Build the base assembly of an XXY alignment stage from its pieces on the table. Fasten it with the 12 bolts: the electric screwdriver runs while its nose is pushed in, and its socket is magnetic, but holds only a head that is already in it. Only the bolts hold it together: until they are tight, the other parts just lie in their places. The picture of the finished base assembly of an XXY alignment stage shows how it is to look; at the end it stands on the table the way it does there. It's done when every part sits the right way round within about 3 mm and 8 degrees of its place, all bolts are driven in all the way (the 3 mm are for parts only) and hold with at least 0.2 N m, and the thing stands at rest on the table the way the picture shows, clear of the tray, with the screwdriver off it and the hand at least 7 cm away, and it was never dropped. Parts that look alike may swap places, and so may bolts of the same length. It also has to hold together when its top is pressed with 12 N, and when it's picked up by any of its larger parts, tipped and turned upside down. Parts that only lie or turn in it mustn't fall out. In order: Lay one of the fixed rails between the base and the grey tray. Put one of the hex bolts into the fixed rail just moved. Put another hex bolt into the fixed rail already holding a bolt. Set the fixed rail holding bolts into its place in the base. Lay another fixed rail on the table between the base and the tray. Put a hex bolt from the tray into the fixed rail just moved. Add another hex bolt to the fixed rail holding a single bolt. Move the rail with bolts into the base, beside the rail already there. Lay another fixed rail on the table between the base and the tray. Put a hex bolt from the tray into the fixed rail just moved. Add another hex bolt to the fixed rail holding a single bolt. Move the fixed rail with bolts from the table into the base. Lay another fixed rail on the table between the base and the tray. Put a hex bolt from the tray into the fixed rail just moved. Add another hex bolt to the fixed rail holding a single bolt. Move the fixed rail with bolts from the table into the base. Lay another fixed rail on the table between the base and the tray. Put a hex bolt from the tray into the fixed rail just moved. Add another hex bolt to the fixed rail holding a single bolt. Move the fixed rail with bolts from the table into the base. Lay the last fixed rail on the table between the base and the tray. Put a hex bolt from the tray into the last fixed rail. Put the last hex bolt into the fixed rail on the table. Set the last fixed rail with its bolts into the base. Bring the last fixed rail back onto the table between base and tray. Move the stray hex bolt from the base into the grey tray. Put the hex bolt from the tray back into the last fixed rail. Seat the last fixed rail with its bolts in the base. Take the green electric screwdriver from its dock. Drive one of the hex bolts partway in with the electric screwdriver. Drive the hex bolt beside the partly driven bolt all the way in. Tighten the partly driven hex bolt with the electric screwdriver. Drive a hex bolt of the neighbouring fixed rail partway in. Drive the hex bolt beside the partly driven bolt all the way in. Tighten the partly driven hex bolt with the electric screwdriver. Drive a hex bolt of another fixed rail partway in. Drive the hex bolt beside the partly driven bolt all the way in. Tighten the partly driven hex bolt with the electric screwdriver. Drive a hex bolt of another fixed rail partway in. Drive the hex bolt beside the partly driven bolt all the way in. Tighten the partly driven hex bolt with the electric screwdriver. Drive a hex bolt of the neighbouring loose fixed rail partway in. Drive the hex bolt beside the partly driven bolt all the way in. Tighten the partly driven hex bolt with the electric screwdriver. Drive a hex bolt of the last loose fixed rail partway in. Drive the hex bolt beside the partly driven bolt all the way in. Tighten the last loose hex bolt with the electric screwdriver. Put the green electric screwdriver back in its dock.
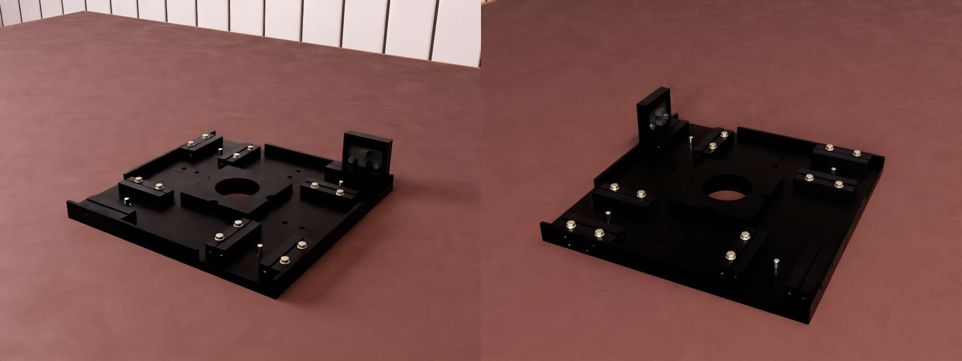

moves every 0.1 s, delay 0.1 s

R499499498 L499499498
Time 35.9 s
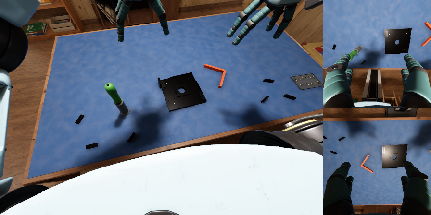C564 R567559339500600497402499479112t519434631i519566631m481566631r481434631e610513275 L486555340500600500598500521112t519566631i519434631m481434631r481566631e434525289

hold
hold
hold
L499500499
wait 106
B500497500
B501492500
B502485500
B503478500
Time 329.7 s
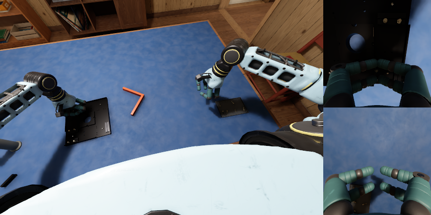C563 R548623334478597493471500596010t519487609i519513609m481513609r481487609e616563284 L394642318503599489403500474006t519511609i519490608m481489608r481513608e380567251

L500478500
L500484499
L500490499
Lt500501500
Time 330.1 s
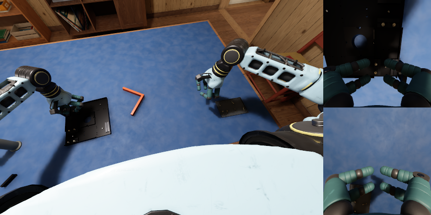C563 R548623334478597493471500596010t519487609i519513609m481513609r481487609e616563284 L394635318503599489403500474025t519520609i519479609m481479609r481521609e379565250

hold
hold
hold
hold
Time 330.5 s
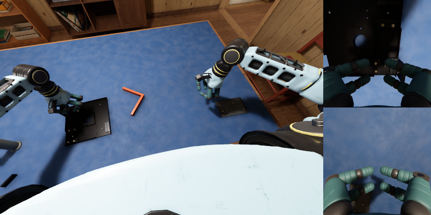C563 R548623334478597493471500596010t519487609i519513609m481513609r481487609e616563284 L394635318503599489403500474026t519521609i519479609m481479609r481521609e379565250

hold
hold
hold
hold
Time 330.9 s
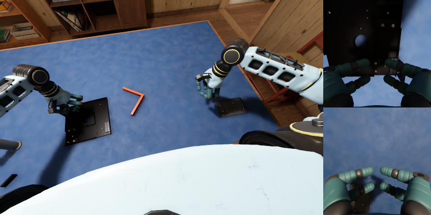C563 R548623334478597493471500596010t519487609i519513609m481513609r481487609e616563284 L394635318503599489403500474026t519521609i519479609m481479609r481521609e379565250

hold
hold
hold
hold
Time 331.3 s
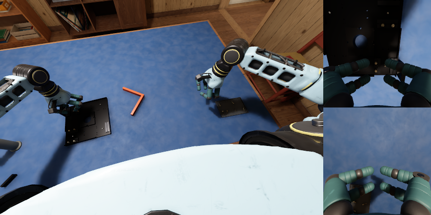C563 R548623334478597493471500596010t519487609i519513609m481513609r481487609e616563284 L394635318503599489403500474026t519521609i519479609m481479609r481521609e379565250

hold
hold
hold
hold
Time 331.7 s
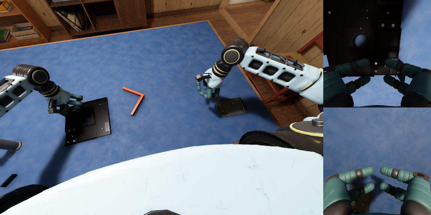C563 R548623334478597493471500596010t519487609i519513609m481513609r481487609e616563284 L394635318503599489403500474026t519521609i519479609m481479609r481521609e379565250

hold
hold
hold
hold
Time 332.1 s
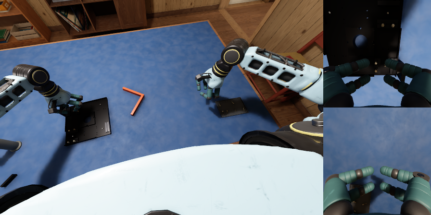C563 R548623334478597493471500596010t519487609i519513609m481513609r481487609e616563284 L394635318503599489403500474026t519521609i519479609m481479609r481521609e379565250

hold
hold
hold
hold
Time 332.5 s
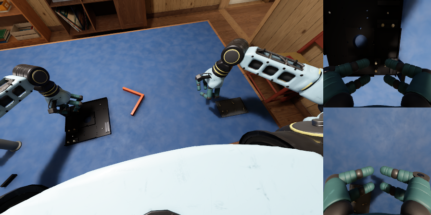C563 R548623334478597493471500596010t519487609i519513609m481513609r481487609e616563284 L394635318503599489403500474026t519521609i519479609m481479609r481521609e379565250

hold
hold
hold
hold
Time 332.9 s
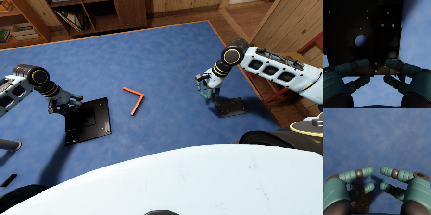C563 R548623334478597493471500596010t519487609i519513609m481513609r481487609e616563284 L394635318503599489403500474026t519521609i519479609m481479609r481521609e379565250

hold
hold
hold
hold
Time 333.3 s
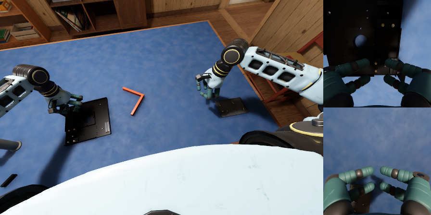C563 R548623334478597493471500596010t519487609i519513609m481513609r481487609e616563284 L394635318503599489403500474026t519521609i519479609m481479609r481521609e379565250

hold
hold
hold
hold
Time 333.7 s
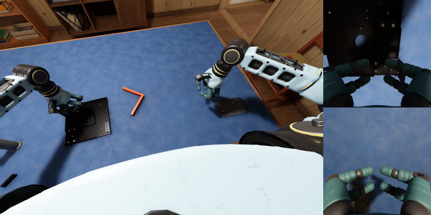C563 R548623334478597493471500596010t519487609i519513609m481513609r481487609e616563284 L394635318503599489403500474026t519521609i519479609m481479609r481521609e379565250

hold
hold
hold
hold
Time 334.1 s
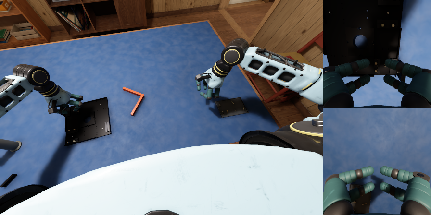C563 R548623334478597493471500596010t519487609i519513609m481513609r481487609e616563284 L394635318503599489403500474026t519521609i519479609m481479609r481521609e379565250

hold
hold
hold
hold
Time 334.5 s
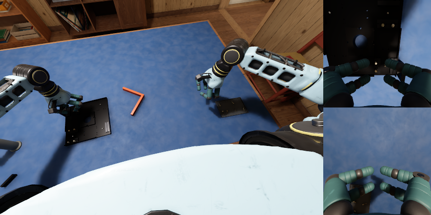C563 R548623334478597493471500596010t519487609i519513609m481513609r481487609e616563284 L394635318503599489403500474026t519521609i519479609m481479609r481521609e379565250

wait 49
L500497499
L500494499500499500500
L500487499
L501479499
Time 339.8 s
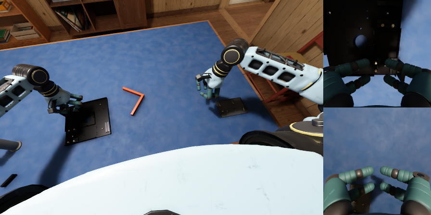C563 R548623334478597493471500596010t519487609i519513609m481513609r481487609e616563284 L394634318503599489404500474026t519521609i519479609m481479609r481521609e379565250

L501470500
L501461499e496486500
L500455499
L499451498
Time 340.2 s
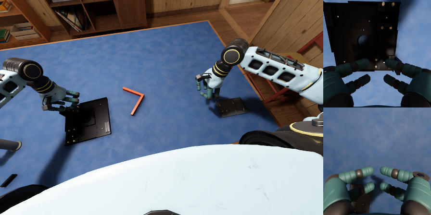C563 R548623334478597493471500596010t519487609i519513609m481513609r481487609e616563284 L394625318503599489404500473026t519521609i519479609m481479609r481521609e377561249

L501450498
L502450499
L503454499
L502459499
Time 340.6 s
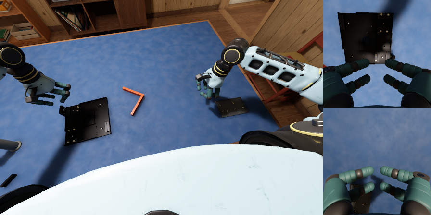C563 R548623334478597493471500596010t519487609i519513609m481513609r481487609e616563284 L394609318503599489404500473027t519521609i519479609m481479609r481521609e376556249

L501466499
L500475499
L499484499
L500491499
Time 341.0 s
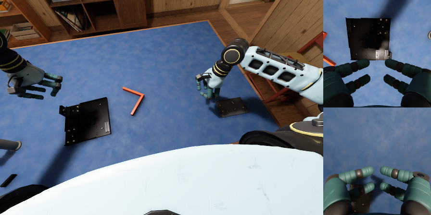C563 R548623334478597493471500596010t519487609i519513609m481513609r481487609e616563284 L394600318503599489404500473027t519521609i519479609m481479609r481521609e376554250

hold
L500498499
hold
hold
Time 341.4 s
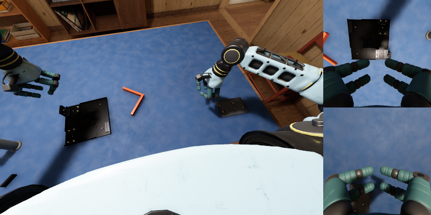C563 R548623334478597493471500596010t519487609i519513609m481513609r481487609e616563284 L394597318503599489404500473027t519521609i519479609m481479609r481521609e376554250

hold
B500501500
B500505500
B500512500
B500520500
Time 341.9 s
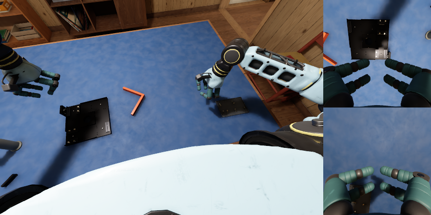C563 R547623333477597493471500596010t519487609i519513609m481513609r481487609e614563283 L393597317503599489404500473027t519521609i519479609m481479609r481521609e374554249

B500526500
B500532500
B500539500
B500545500
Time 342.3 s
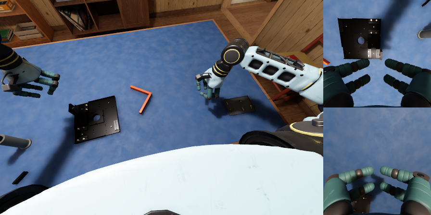C564 R542624331478597493469500595010t519487609i519513609m481513609r481487609e610564282 L388599313503599489404500472027t519521609i519479609m481479609r481521609e371555245

B499550500
B499554500
L499500498 B500559499
B500563499
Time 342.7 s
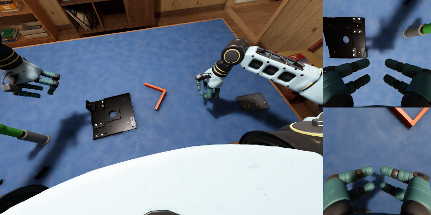C564 R540628329478597493469500595010t519487609i519513609m481513609r481487609e608569280 L386603311503599489404500472027t519521609i519479609m481479609r481521609e369560243

B499566500
B499569500
B500571500
B500572500
